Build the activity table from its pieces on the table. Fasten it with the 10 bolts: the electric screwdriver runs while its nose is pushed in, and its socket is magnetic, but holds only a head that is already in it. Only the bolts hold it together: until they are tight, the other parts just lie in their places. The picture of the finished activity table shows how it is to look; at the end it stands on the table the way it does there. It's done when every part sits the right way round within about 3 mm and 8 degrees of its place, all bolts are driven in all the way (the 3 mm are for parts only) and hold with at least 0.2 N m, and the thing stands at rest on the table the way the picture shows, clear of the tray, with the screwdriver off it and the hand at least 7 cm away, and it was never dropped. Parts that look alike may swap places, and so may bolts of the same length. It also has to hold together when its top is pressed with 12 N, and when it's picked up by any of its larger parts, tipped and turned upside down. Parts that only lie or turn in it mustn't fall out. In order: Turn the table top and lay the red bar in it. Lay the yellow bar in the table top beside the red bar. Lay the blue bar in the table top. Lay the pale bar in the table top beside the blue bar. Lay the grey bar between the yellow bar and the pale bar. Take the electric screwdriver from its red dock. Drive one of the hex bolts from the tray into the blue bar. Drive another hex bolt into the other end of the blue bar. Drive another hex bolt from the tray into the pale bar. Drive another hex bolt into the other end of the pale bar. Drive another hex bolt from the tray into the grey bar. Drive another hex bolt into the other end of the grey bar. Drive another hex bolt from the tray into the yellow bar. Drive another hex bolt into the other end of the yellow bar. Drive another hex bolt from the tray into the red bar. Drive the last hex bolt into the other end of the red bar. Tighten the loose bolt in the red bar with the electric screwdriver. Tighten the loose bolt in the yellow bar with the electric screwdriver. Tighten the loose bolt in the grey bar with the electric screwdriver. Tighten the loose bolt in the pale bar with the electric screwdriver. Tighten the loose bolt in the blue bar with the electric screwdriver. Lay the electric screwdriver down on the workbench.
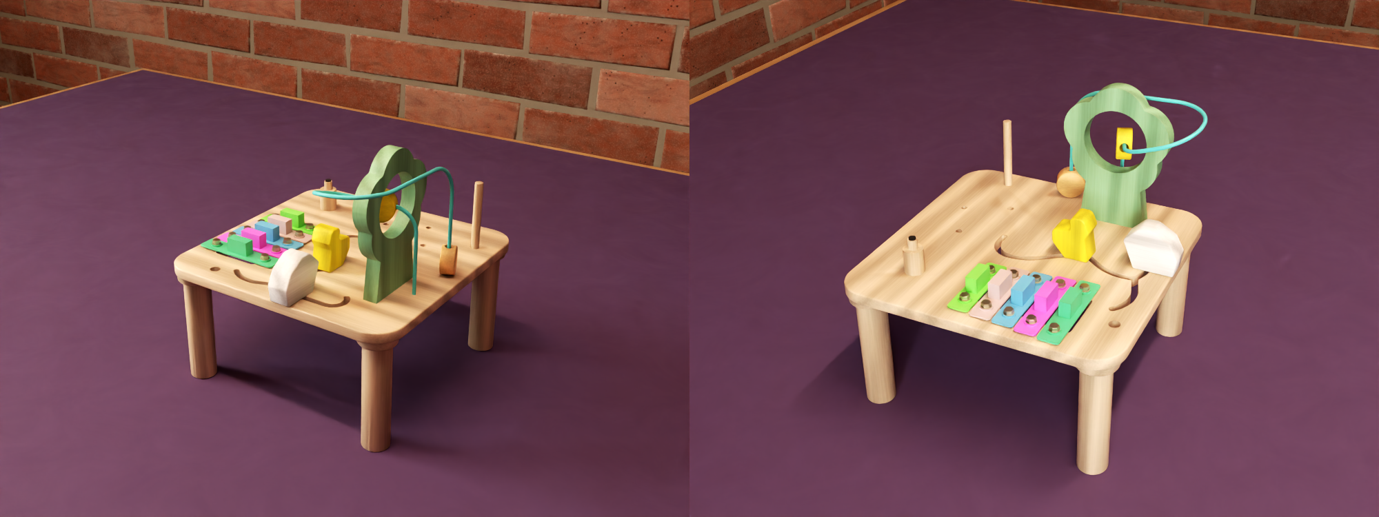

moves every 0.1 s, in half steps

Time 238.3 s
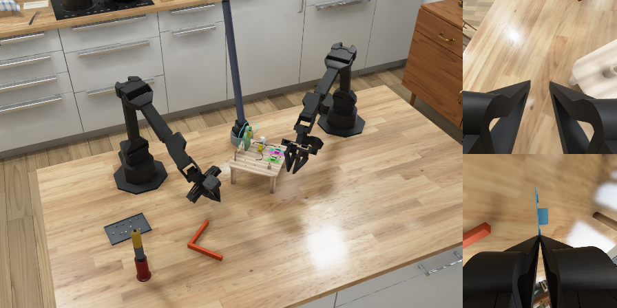C539 R488811568556583499563459566000 L551798591473580446439530574025

R651472519519486474500
R652470521519486475500
R652468523521484475500
R654468525522484477500
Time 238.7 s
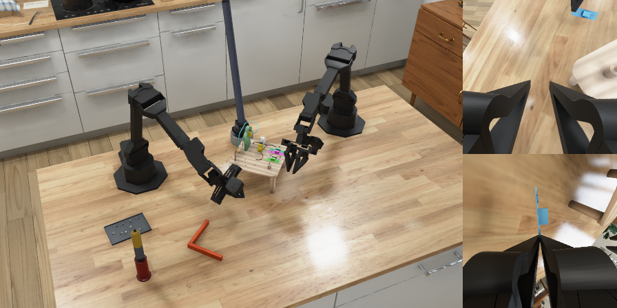C539 R510809572564576513553445564000 L551798591473580446439530574025

R654466525524484477500
R654466525524484479500
R651464527526484480500
R643464527526482480500
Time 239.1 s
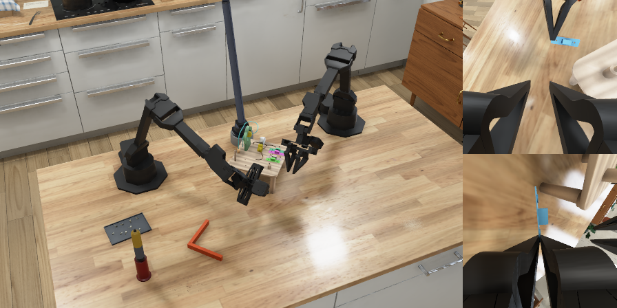C539 R532808576569567529542432560000 L551798591473580446439530574025

R631462528525482482500
R609464524519484484500
R588466518516488487500
R564468515510492490500
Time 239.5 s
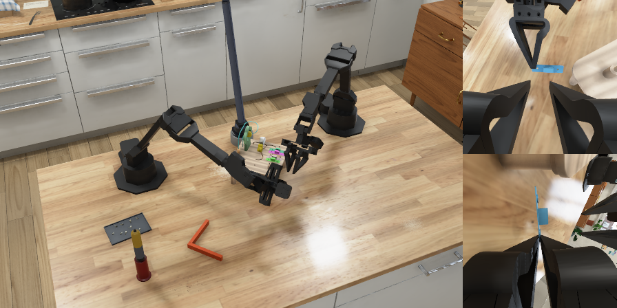C539 R549806580569558543533422554000 L551798591473580446439530574025

R547464509506494491500
R530448506502496489500
R520432506498498488500
R516430509
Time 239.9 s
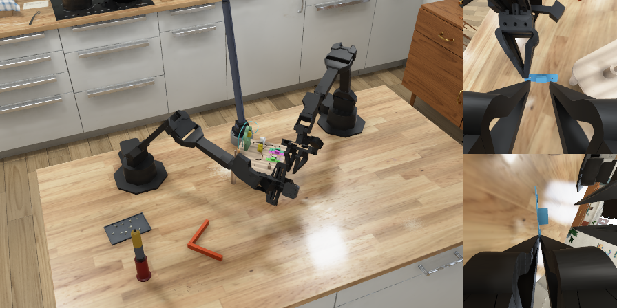C539 R554805581569556546530420552000 L551798591473580446439530574025

R517430511
R517426513
R517424513
R514426509
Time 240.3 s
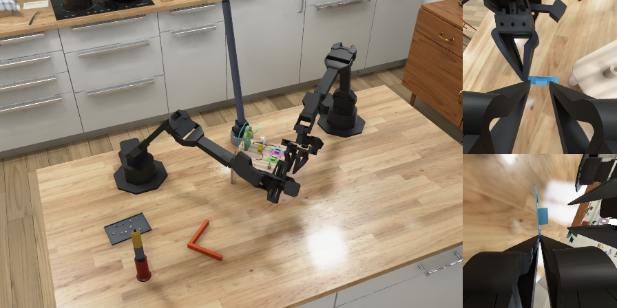C539 R555803582569556546531420551000 L551798591473580446439530574025

R513428505
hold
hold
hold
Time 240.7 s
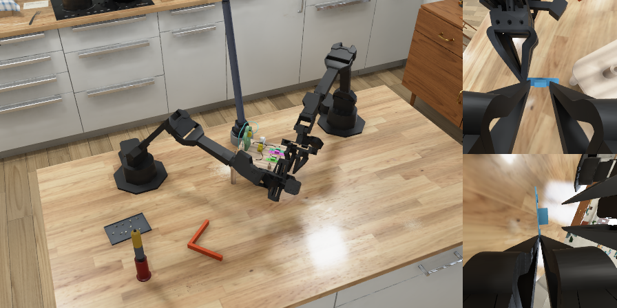C539 R555802583569556546531420551000 L551798591473580446439530574025

R509438502
hold
hold
hold
hold
hold
hold
L498478490
hold
hold
hold
L498478490
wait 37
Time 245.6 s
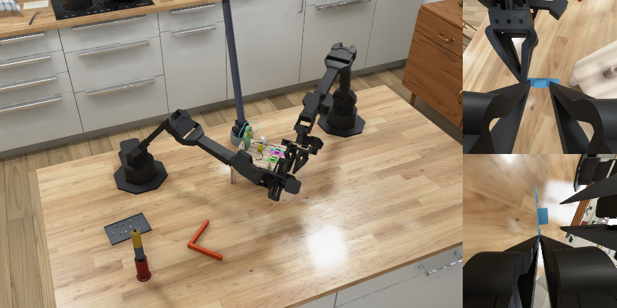C539 R555802583569556546530420552000 L551798591473580446439530574025

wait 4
L498480490
L498486488495498505500
L497494484497496505500
L490500482497492507500
L486500481497490507500
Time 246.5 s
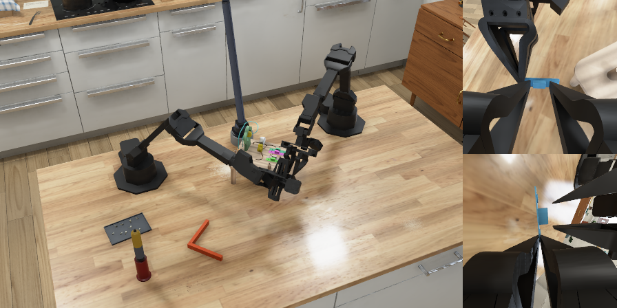C539 R556802583569556546530420552000 L551800590474580446437528573025

L483492479
L482486481
hold
hold
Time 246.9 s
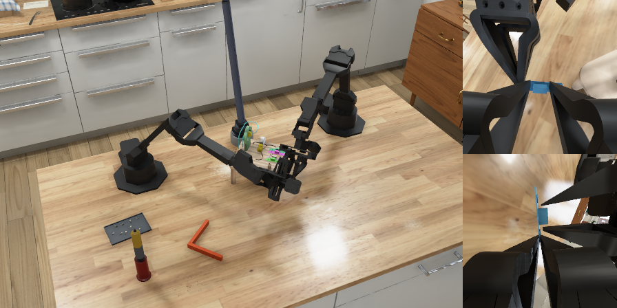C539 R556801583569556546530420552000 L550802589474580446435528571025

hold
L488476492495500503475
hold
hold
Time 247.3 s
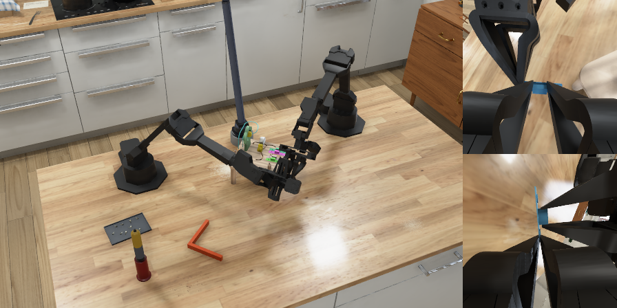C539 R556801583569556546530420552000 L550802589475580445435528571017

hold
hold
hold
hold
hold
hold
hold
hold
hold
hold
hold
hold
hold
hold
hold
hold
hold
hold
hold
L491476494
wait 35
R509446504496500489514
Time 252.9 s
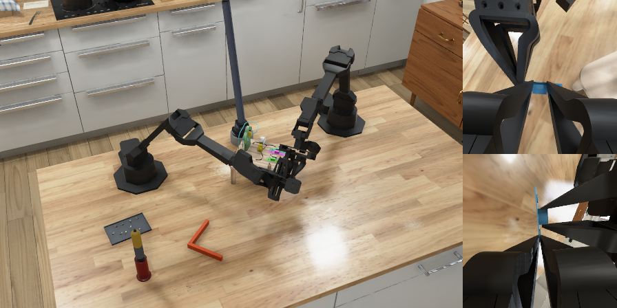C539 R555801582569556546530420552000 L550802588475580445435528571017

R509446504496500489510
hold
R507446505
R505446503 L493474495
R498446498 L499468496493500506500
R491444494 L505464497
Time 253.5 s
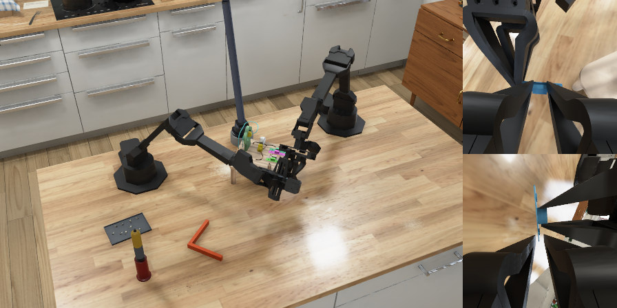C539 R556801582569556546530420552010 L550802588475580445435528571017

R483438487 L512466499
R475436481 L515462503495498505500
R469434478 L504448507499492506500
R461438480494502489500 L488440519508488507500
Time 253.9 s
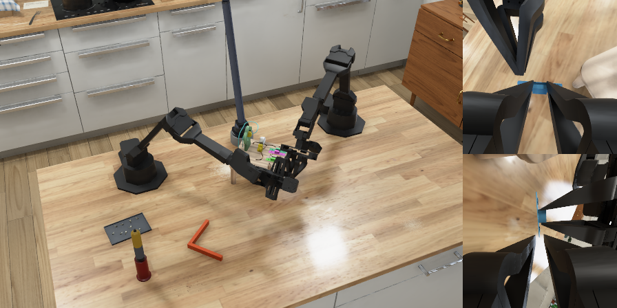C539 R552799581569555546529420552010 L551802590475581446435527571017

R448446484493502487500 L473440534524478505500
R432454486490500484500 L456438552538472504500
R410460480490502482500 L446434575549462502500
R390464472489502478534 L444442594558456496500
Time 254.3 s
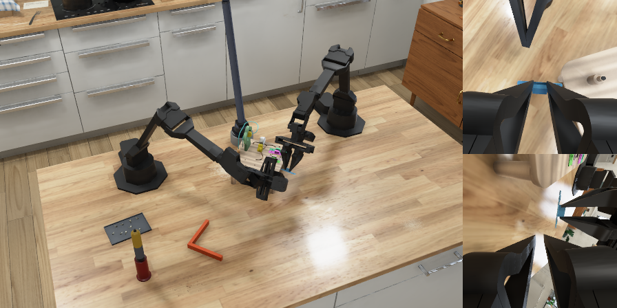C539 R543798580571554545525421555010 L548798597482590460424513563017

R376466465489504476500 L447450609559454490500
R369470460486506474500 L454458612556456486500
R369470458486506474500 L462472602546464484500
R371472458486506472500 L474488579534472487500
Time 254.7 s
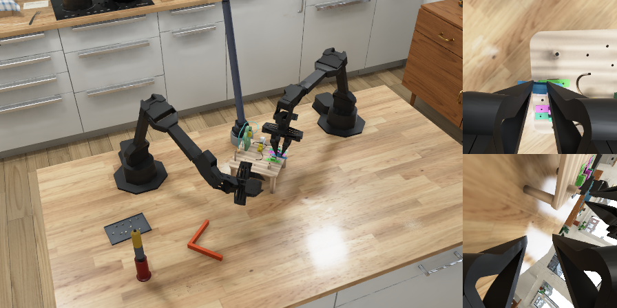C539 R523798574577549541518422560037 L541794614496599489410502544017

R371476458484508473500 L483504553520482490500
R372478455482510471500 L488514531511490496500
R374478453482510471500 L491514514504496499500
R377478450480512472500 L491512508
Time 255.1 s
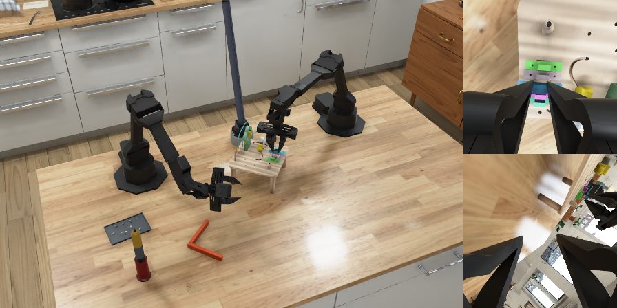C539 R502798567584542535510426566044 L540797621502600499407502537017

R378480446477512470500 L493508506
R378486444475514470500
R375492442476516472500 L493496504
R375496439476518472500
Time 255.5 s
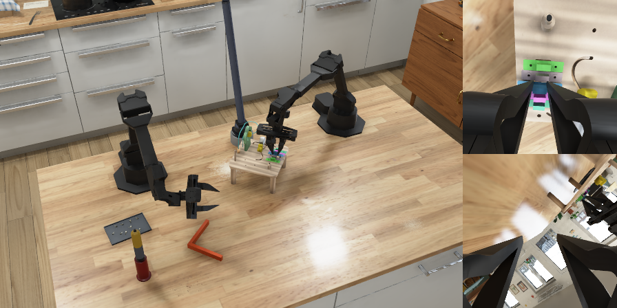C539 R483799559591533525504433574044 L539799621502600499407503537017

R376496436474520473500
R379496431472520473500
R380494425470522474500
R383488418466524476500
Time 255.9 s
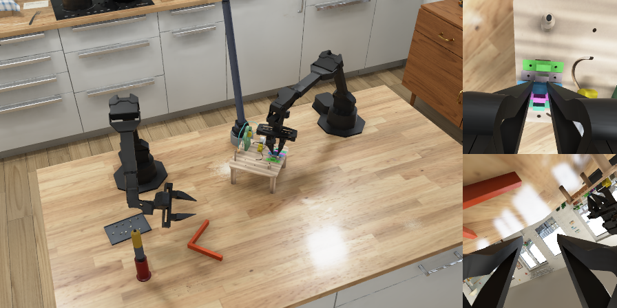C539 R464799548597523511504444583044 L539799621502600499407503537017

R384486414464526477500
R385484410461528478500
R386486407461528480500
R385488408459530482500
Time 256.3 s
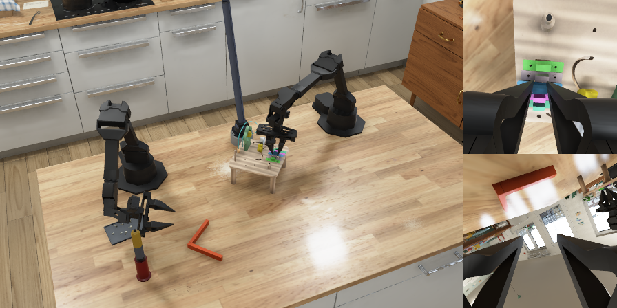C539 R446799536599512494510460591044 L539799621502600499407503537017

R384486406458532484500
R384486404456534487500
R388486403457536489500
R394488406457536491500
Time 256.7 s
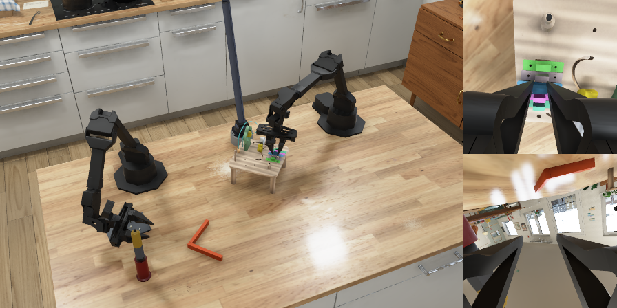C539 R429799522597502475524478594044 L539799621502600499407503537017

R405490410460534494500
R419490417464530495500
R446488428469524498500
R471488439475518499500
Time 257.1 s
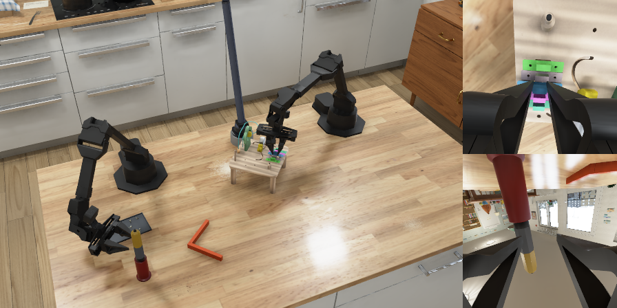C539 R416800510591493460540494592044 L539799621502600499407503537017

R498486451
R514488460
R526486468492502500500
R528486476
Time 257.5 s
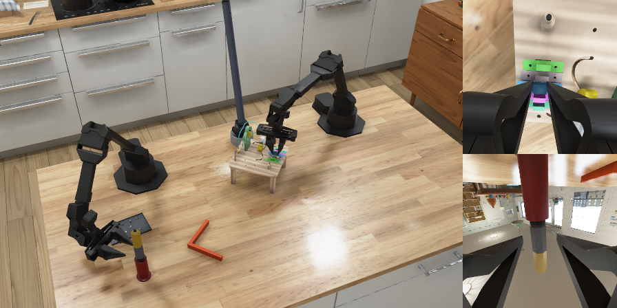C539 R416800504589491456544498590044 L539799621502600499407503537017

R521486481
R513486485
hold
R502484489
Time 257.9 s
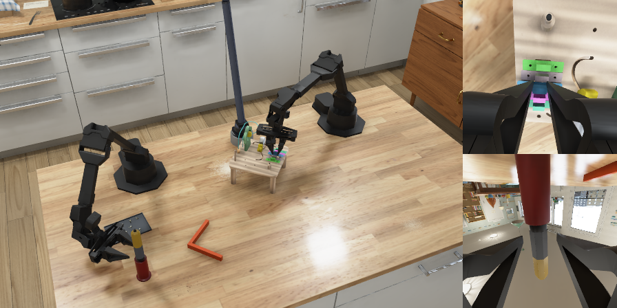C539 R419800502589490456544498590044 L539799621502600499407503537017

hold
R500484492
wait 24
L494488501498500502500
hold
hold
hold
hold
hold
hold
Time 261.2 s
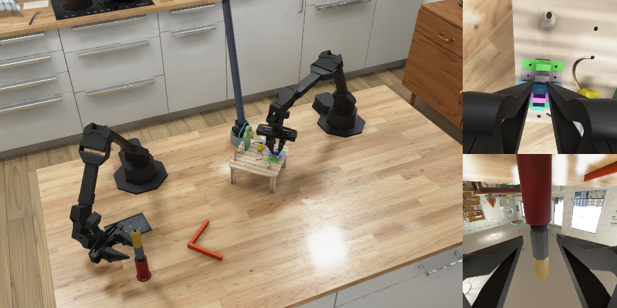C539 R419800502589490456544498590044 L539800622503600500407503537017

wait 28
R504486491 L494484501
R508486488 L495482505
R517486484 L495484507
R526486480 L493486508
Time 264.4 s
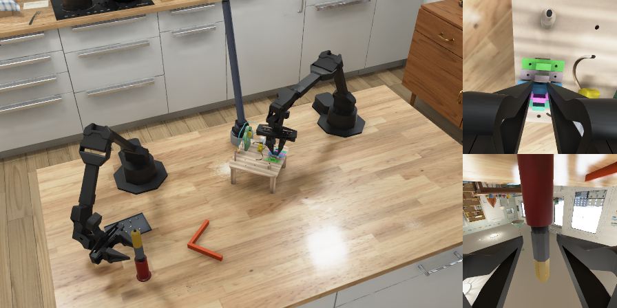C539 R420800501589491456544498590044 L540800622503600500407503537017

R532486479 L493490508
R532486479 L493490506
R527484482 L495490505
R517484484 L495488503
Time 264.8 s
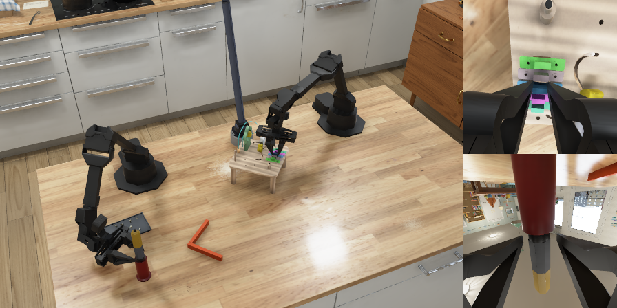C539 R425800499589491456544498590044 L539802623503600500407503537017

hold
R504484489 L494484501
R502484491496500499500
R502484491496500499460
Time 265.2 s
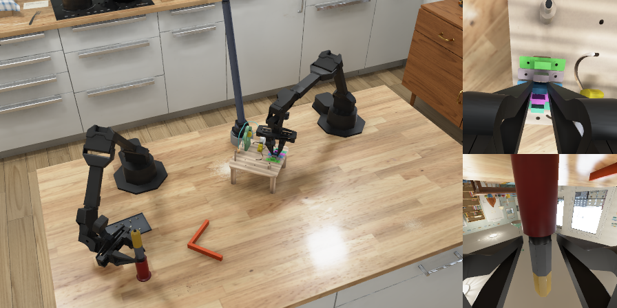C539 R425800499589491456544498590044 L539802623503600500407503537017

R503484493496500499460
R503484493496500499460
hold
hold
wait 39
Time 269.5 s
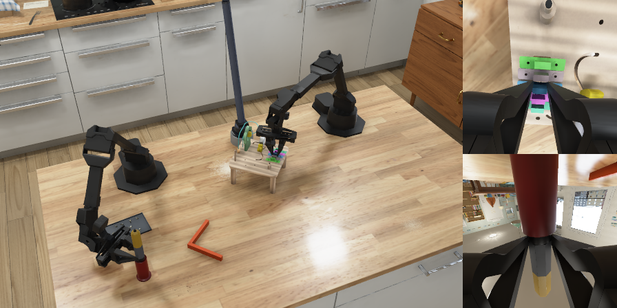C539 R425800499589490456544498590028 L539802623503600500407503537017

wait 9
L494484501496500503515
L494484501496500503506
hold
hold
R502482491 L494482501
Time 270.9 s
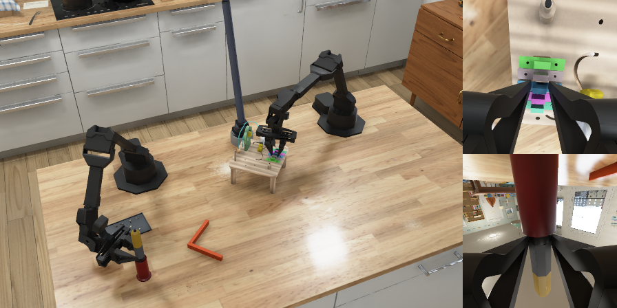C539 R425800499589490456544498590028 L539802623503600500407503537023

R503470493494500501500 L494466499495500505500
R504452497492500502500 L491448498491500508500
R502432498 L491432496
R502410500 L491420494
R502386500 L499422496491500508500
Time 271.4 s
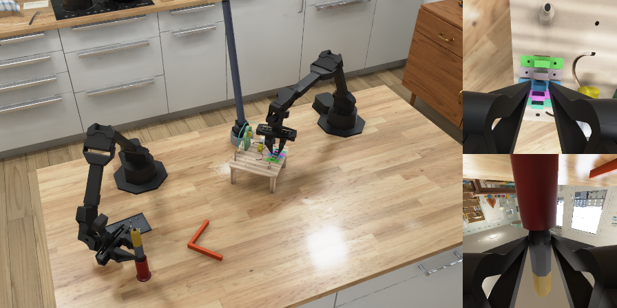C539 R425797499589491456544498590028 L539799623503600500407503537023

R500374502 L510434500
R500364502488500501500 L527440502
R500360500486500501500 L544440505491498508500
R500370500 L570440510489496508500
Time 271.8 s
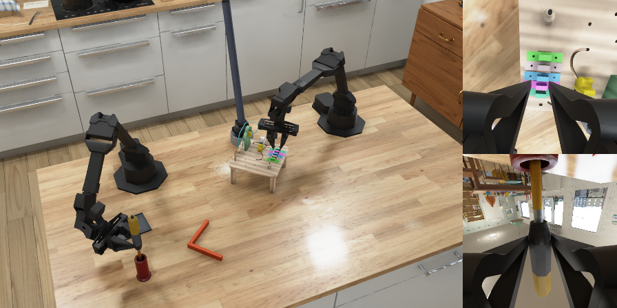C539 R425784499590491456544498590028 L542794624502600499407502537023

R502386500 L589434516488494509500
R509412506490498502500 L605428523486492509500
R522436516495494503500 L618422526486492509500
R539452531501488504500 L625422529486492509500
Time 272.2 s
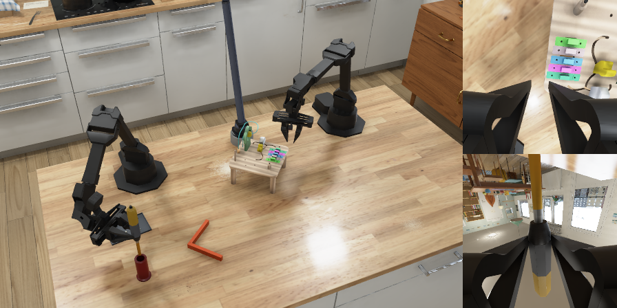C539 R425775499590492457543498590028 L556787627500600496406501534023

R557460545508480507500 L629422530484492510500
R577464564515474511500 L631424532483492508500
R590466577520468516500 L630428534485492505500
R600464587523466522500 L630430534484492503500
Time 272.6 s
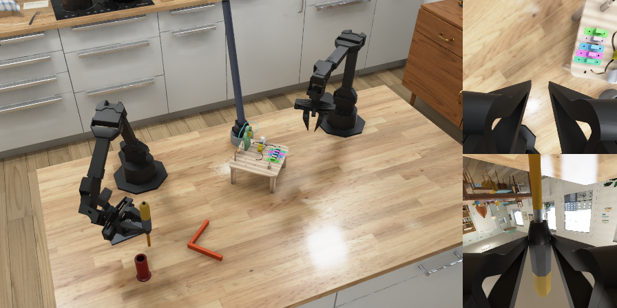C539 R435775507594501467533489594028 L576778632497599490405500530023

R606464594523466524500 L628432536484492503500
R608464598522466526500 L626432535484492503500
R610466597520468528500 L619436532486492503500
R610470597518472529500 L602444528488492502500
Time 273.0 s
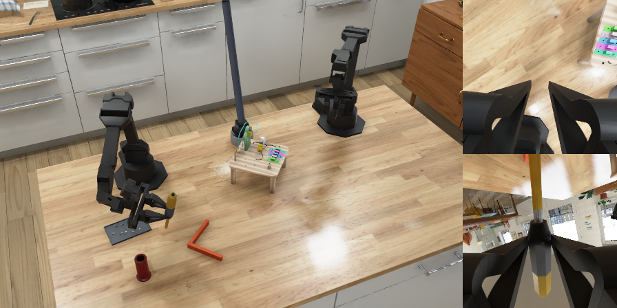C539 R451774521597518487517476595028 L596769637497599483404501526023

R610472597514474530500 L583454523490494500500
R608474598512476530500 L559466516492496500500
R606474596509478531500 L537474511
R606470594504482528500 L522482506494498501500
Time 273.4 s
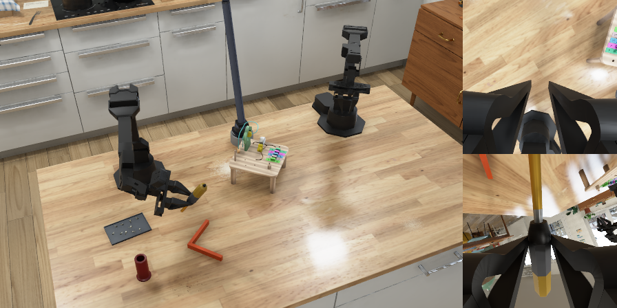C539 R468775535593536504510466593028 L607764640498598480403503524023

R609464591499484527500
R611462589497488525500
R610460587495488524500
R612454585492490520500
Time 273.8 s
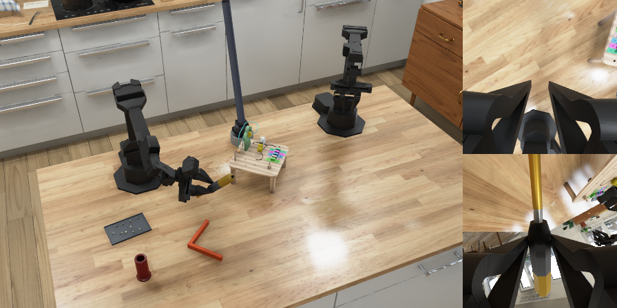C539 R484775550585552513509462592028 L608764640498598480403503523023

R610454585489492517500
R612462585489494517500
R614470584489494515500
R614470584488496513500
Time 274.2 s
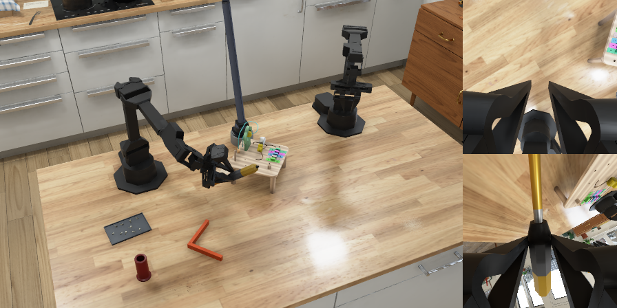C539 R501775564576563516510464593028 L608764640498598480403503523023

R614470584486496509500
R614470584485498507500
R614466584484498503500
R614464586484498499500
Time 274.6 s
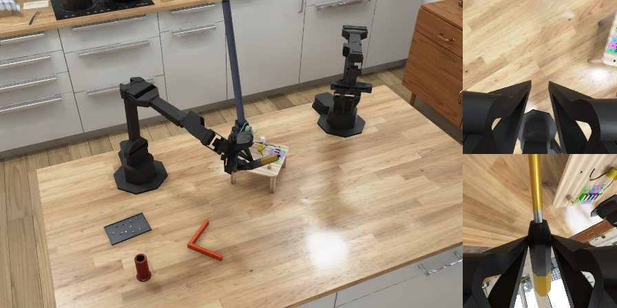C539 R517775578570570514512469594028 L608764640498598480403503523023

R614464584483498495500
R616462584482500492500
R616460586483500487500
R619456587485500485500
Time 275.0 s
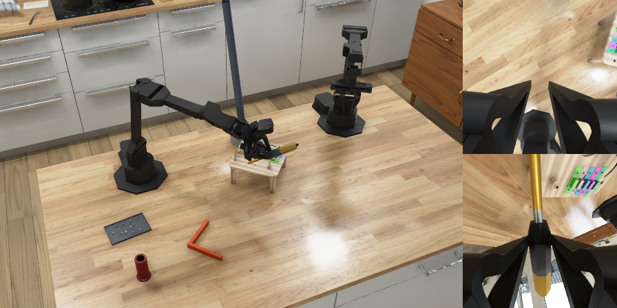C539 R534775591568572510512475596028 L608764640498598480403503523023

R619452589486498481500
R617450590487498478500
R617448592489498476500
R615448592490498471500
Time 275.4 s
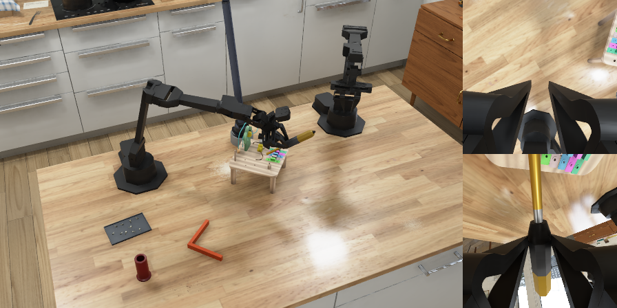C539 R551774605572569506511480597028 L608764640498598480403503523023

R613448591491496469500
R608444588495494468500
R603442581497494468500
R590440567500496469500
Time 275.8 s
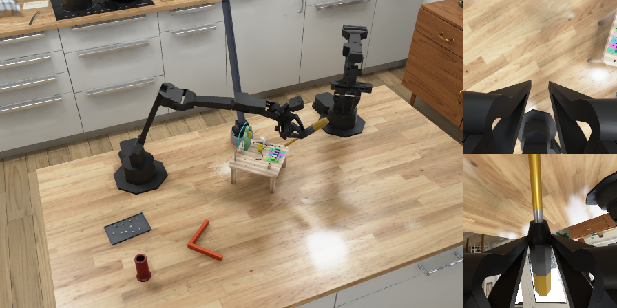C539 R567773619579562506506482598028 L608764640498598480403503523023

R573442556500496471500
R553444540
R536444527502498479500
hold
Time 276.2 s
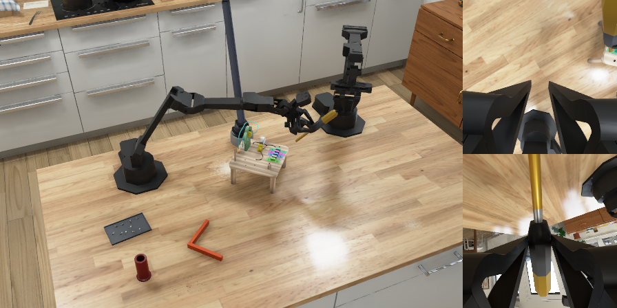C539 R576773627583556508503482598028 L608764640498598480403503523023

hold
hold
R507448505
hold
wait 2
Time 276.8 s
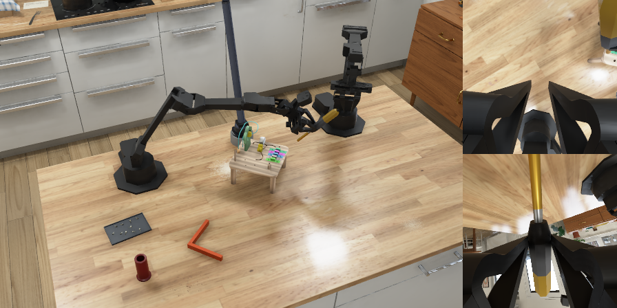C539 R577772627583555508503481598028 L608764640498598480403503523023

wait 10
L500488502
L494488501495498505500
L486490501492494512519
L463492498490488529500
L438496495487482546500
L409498495487476564500
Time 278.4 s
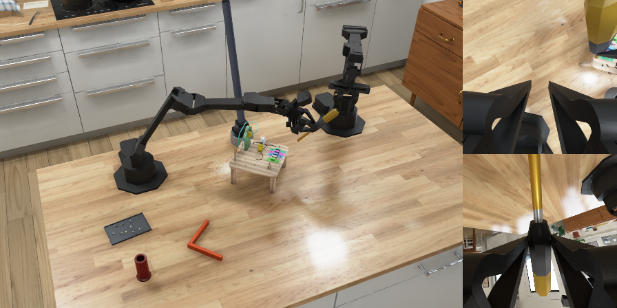C539 R577772627583555508503481598028 L603764640488597477402492519023

L387496495487470576500
L383494496490466578500
L393492498493464573500
L415496495495470556500
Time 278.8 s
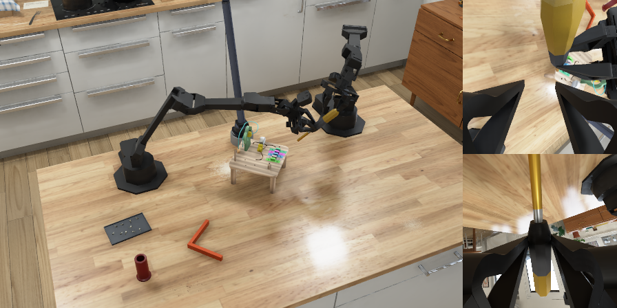C539 R577772627583555508503481598028 L586766639457585468410455502042

L441498490498478539500
L467494478497488523500
L485486468495494513500
L495488464
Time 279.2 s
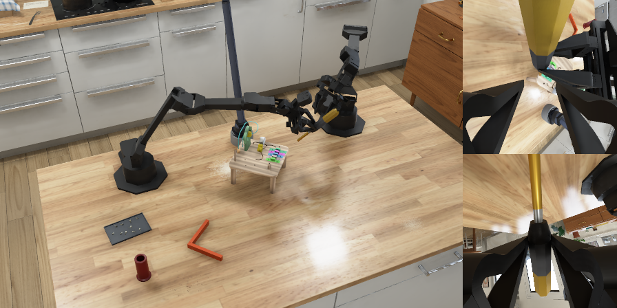C539 R577772627583555508503481598028 L579767637447577464419441495042

L498486464
L500484469
L499484476
hold
